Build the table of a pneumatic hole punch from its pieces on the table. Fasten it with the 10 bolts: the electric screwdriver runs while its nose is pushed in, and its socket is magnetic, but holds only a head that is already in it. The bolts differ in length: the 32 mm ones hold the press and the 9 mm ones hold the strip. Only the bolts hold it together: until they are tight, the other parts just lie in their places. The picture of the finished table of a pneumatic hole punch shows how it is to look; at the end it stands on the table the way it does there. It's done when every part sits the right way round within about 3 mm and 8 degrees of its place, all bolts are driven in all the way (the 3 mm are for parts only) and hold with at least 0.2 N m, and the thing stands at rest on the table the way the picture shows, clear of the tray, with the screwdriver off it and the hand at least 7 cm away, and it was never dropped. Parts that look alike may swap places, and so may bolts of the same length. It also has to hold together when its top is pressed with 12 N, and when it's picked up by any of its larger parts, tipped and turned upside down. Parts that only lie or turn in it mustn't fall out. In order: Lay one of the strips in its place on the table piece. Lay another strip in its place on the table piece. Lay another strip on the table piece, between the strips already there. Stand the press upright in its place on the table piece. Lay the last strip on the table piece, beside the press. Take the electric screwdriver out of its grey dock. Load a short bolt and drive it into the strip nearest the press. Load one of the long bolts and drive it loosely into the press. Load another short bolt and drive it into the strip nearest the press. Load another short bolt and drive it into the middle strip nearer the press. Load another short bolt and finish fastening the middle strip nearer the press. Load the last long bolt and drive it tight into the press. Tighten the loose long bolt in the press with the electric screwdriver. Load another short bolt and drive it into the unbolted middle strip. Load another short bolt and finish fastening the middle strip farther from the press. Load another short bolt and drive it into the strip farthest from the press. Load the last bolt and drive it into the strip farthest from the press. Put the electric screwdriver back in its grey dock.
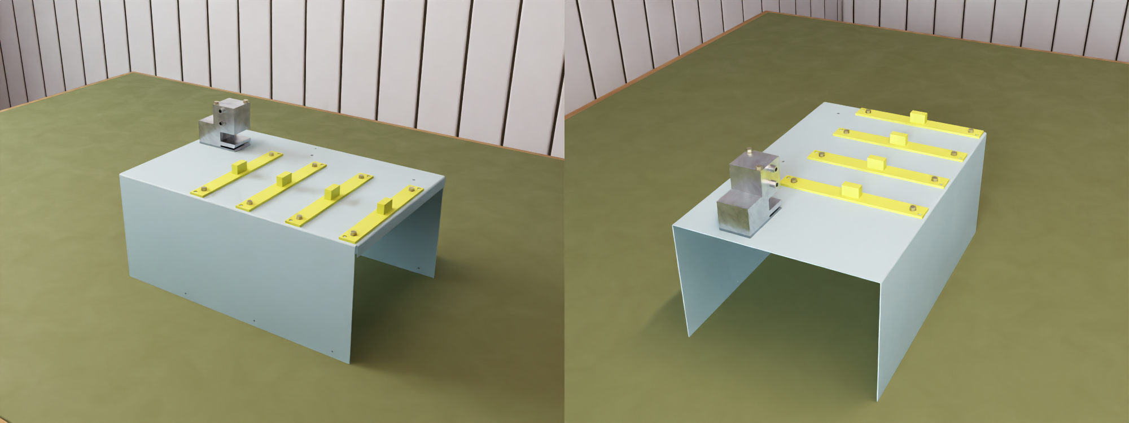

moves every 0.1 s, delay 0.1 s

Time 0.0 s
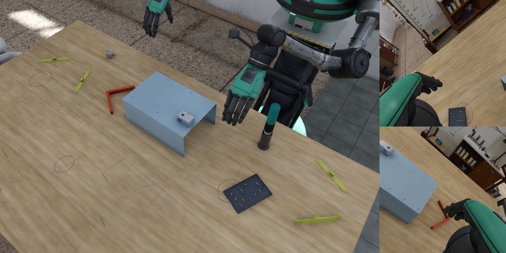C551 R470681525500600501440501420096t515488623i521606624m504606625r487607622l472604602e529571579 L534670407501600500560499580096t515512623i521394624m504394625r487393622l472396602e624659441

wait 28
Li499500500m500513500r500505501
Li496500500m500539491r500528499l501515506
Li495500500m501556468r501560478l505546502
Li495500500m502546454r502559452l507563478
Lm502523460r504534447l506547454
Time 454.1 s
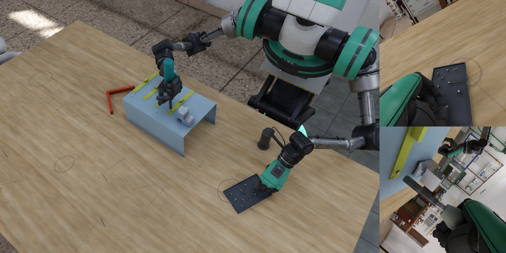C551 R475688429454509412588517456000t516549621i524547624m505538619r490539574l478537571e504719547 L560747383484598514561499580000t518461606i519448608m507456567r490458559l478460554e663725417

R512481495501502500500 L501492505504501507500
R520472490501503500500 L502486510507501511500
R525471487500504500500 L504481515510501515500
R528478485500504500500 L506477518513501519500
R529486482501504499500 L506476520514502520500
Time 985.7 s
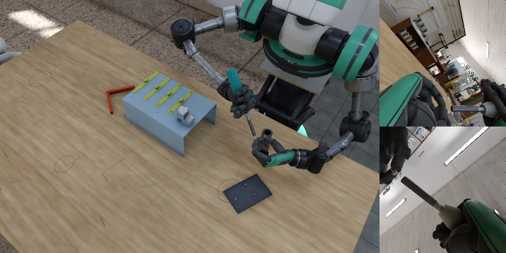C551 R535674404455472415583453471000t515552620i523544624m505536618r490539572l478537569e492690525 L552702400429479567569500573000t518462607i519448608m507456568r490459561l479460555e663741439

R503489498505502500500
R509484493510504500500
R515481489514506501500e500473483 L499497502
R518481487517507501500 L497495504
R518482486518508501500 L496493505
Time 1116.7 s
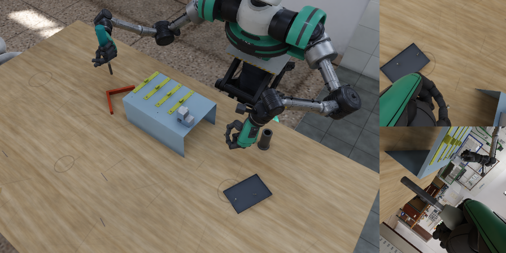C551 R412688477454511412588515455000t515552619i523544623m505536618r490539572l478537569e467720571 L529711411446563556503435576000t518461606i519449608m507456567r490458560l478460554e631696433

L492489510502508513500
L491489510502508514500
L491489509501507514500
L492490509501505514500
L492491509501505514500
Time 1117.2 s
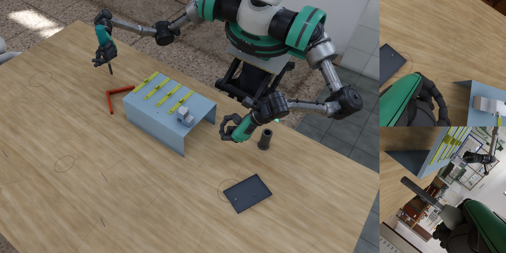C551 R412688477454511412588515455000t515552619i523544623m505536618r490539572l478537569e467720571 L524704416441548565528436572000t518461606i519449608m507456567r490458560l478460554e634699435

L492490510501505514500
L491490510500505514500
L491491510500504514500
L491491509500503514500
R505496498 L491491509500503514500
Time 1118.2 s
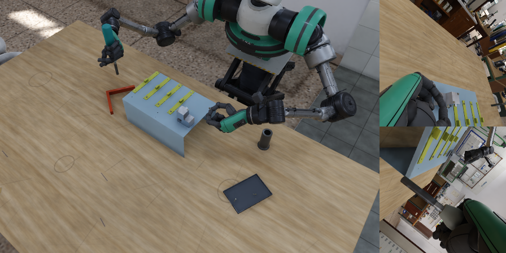C551 R419684473451511414587515453000t515552619i523544623m505536618r490539572l478537569e468721571 L515695426434518573562458566000t518461606i519449608m507456567r490458560l478460554e635710441

R544477476500505500500 L493494510499499513500t500498499
R547477475500505500500 L492494509499499513500
R547477474500505500500 L492494509499499513500i501503498
R546478473500505500500e497495475 L491495508500499513500
R545478473500505500500 L491494509500499513500
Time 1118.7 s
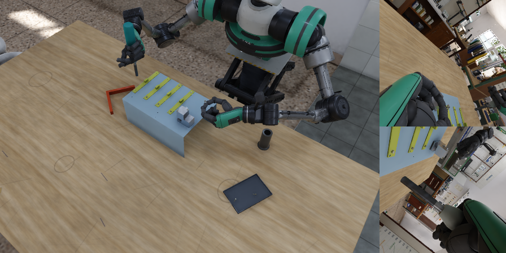C551 R443673458442511419581515444000t515552619i523544623m505536618r490539572l478537569e467720566 L511691431431502572570476567000t518461606i519449608m507456567r490458560l478460554e634719446

R545476473500505499500 L492493509500498512500e494514509
R544475474500505499500 L492494509500497511500
R545475475500505500500 L493495508500497510500
R545477475501505500500e508486455 L494495508500497509500
R546479475501505500500 L494495507500498508500
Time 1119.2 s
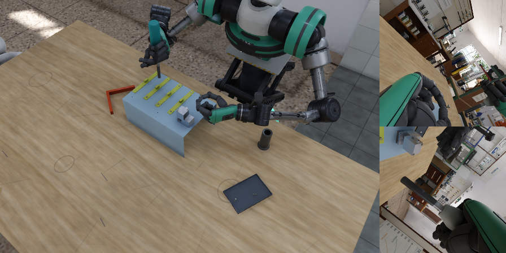C551 R465661444435511425576514436000t515552619i523544623m505536618r490539572l478537569e466715548 L507688435429488570571491570000t518461606i520449608m507456567r490458560l478460554e630726451

R546479474500505500500 L495495507500498507500
R546480474500505500500 L496496505500498506500
R545482475500505499500 L497496505500498504500
R544486476501504499500 L497496504500499504500
R533495482501503500500e510483478 L498497503
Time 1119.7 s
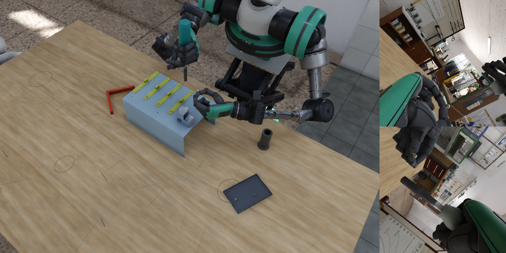C551 R487652430428511431569514429000t515552619i523544623m505536618r490539572l478537569e473705525 L504685438429480567569498573000t518461606i520449608m507456567r490458560l478460554e627731455

R518505490500502500500e500492494 L499498501
R504509497
Li500502499
L500499501
L500499501500500501500
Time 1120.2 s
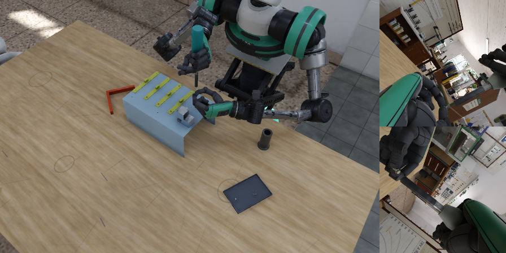C551 R494653426426510433567514428000t515552619i523544623m505536618r490539572l478537569e475702520 L504685438429479567569499572000t518461606i520449608m507456567r490458560l478460554e626732455

R501499500
hold
hold
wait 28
Ri491477485 Lt501497499
hold
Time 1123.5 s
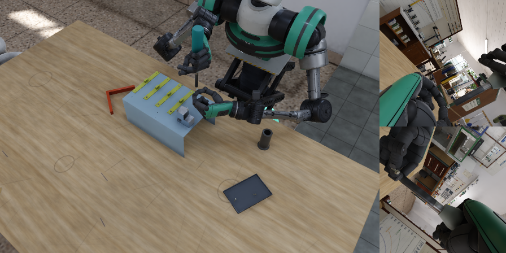C551 R494653426426510433568514428000t515552619i523544623m505536618r490539572l478537569e475702520 L504685438429478567569499572000t518461606i519449608m507456567r490458560l478460554e625732456

hold
hold
hold
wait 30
R501499500500498499500
R502498500500496499500
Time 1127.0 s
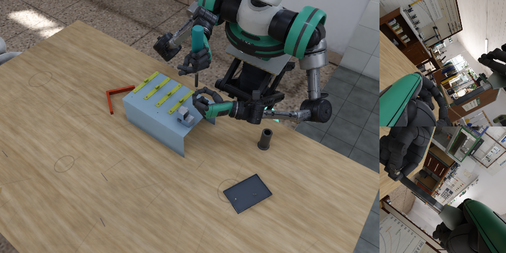C551 R494653426427510433568514428000t515552619i523544624m505536618r490539572l478537569e475702520 L504685438429478567569499572000t518461606i519449608m507456567r490458560l478460554e625732456

R503498499499492499500
R504498499499489499500
R504499499499489500500
R504498499499491500500
R503499499499494499500
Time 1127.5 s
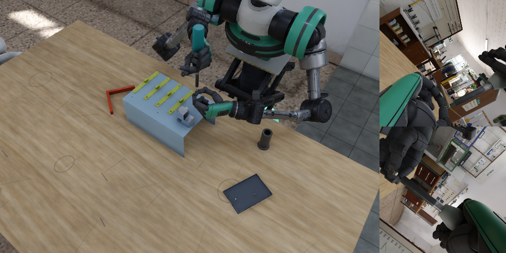C551 R496653425438509422578513439000t515552619i523544624m505536618r490539572l478537569e474703522 L504685438429478567569499572000t518461606i519449608m507456567r490458560l478460554e625732456

hold
hold
R500498501501500500500
hold
hold
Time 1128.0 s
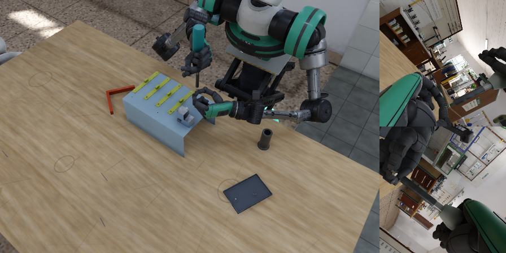C551 R497653425441509420580512442000t515552619i523544624m505536618r490539572l478537569e473704523 L504685438429478567569499572000t518461606i519449608m507456567r490458560l478460554e625732456

hold
hold
hold
Rt514522486
hold
hold
hold
hold
hold
Ri490476484 Lt500497499
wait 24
R502503499502497500500
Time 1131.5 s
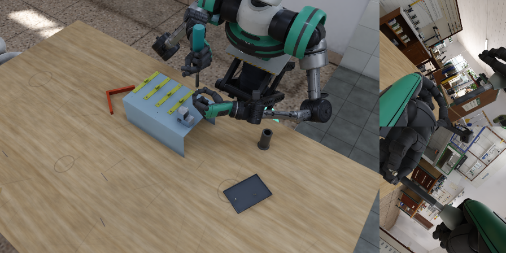C551 R497653425441509420580512442000t515552619i523544623m505536618r490539572l478537569e473704523 L504685438429478567569499572000t518461606i519449608m507456567r490458560l478460554e625732456

R503508497503495500500
R502507497502495500500
hold
R500499501
R501500501
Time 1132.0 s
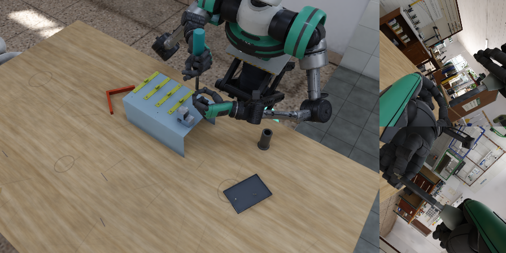C551 R498656423445510417584514447000t515552619i523544623m505536618r490539572l478537569e473705524 L504685438429478567569499572000t518461606i519449608m507456567r490458560l478460554e625732456

R501501501
L501499500
R500500500501498499500
R501500499501495499500
R499500500501500500500 L500499501
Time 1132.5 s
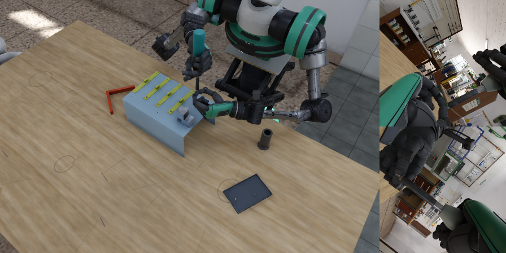C551 R498656423447510416585513448000t515552619i523544623m505536618r490539572l478537569e473705525 L504685438429478567569499572000t518461606i519448608m507456567r490458560l478460554e625732456

R497500502501508500500
R499499502500506500500
R502500501500499500500
R501500500
Lt501498498
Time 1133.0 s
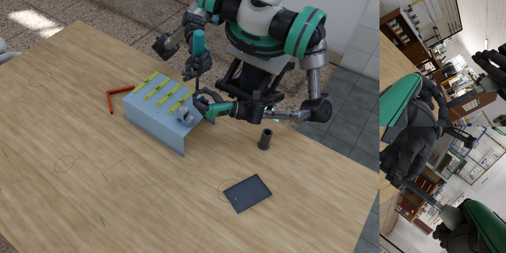C551 R498657423445510417583514446000t515552619i523544623m505536618r490539572l478537569e473705525 L504685438429478567569499572000t518461606i519448608m507456567r490458560l478460554e625732456

hold
hold
R501499501500499500500
hold
hold
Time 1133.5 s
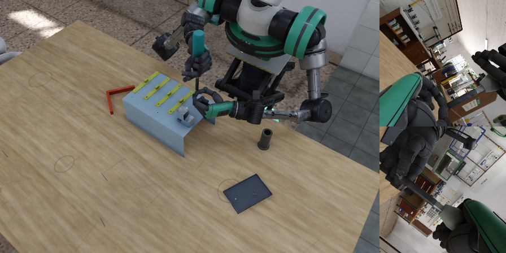C551 R498657423445511417584514447000t515552619i523544623m505536618r490539572l478537569e473705525 L504685438429478567569499572000t518461606i519448608m507456567r490458560l478460554e625732456

R500499500
hold
hold
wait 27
R500497501
R500496501 Lt501498499
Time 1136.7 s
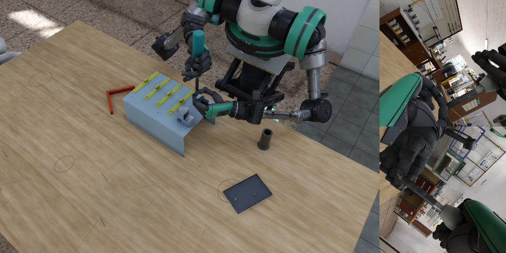C551 R498657423446511417584514447000t515552619i523544623m505536618r490539572l478537569e473705525 L504685438429478567569499572000t518461606i519448608m507456567r490458560l478460554e625732456

R501495501
R500492503
R499489505
R498491504
hold
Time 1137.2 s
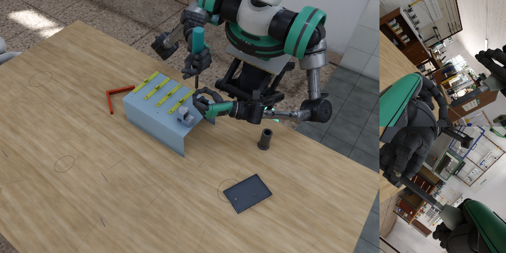C551 R497654424446510417584514447000t515552619i523544623m505536618r490539572l478537569e472704524 L504685438429478567569499572000t518461606i519449608m507456567r490458560l478460554e625732456

hold
hold
hold
hold
hold
hold
hold
hold
hold
hold
hold
hold
hold
hold
hold
hold
hold
hold
hold
hold
hold
hold
hold
hold
hold
hold
hold
hold
hold
Rt514523485
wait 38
R500498501501501499500
R499498502500504499500
R499498503500508500500 Li500503498
